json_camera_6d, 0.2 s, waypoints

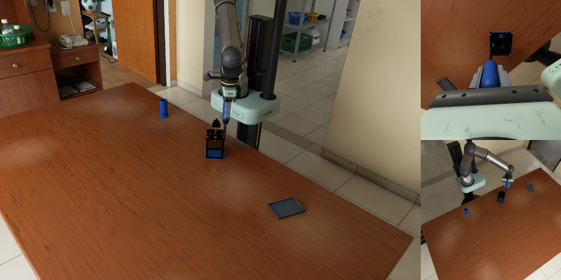R 66 -110 1354, -6 85 53, -4 -53 85, 31. Base. Camera 848, 4 -85 -53
{"arm": {"position": [0.066, -0.110, 1.354], "rotation": [-0.998, -0.026, -0.063, -0.040, -0.530, 0.847], "gripper": 0.031}, "base": [0.000, 0.000, 0.000]}

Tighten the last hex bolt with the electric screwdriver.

{"arm": {"position": [0.065, -0.106, 1.357], "rotation": [-0.998, -0.023, -0.062, -0.041, -0.531, 0.847], "gripper": 0.021}, "base": [0.000, 0.000, 0.000]}
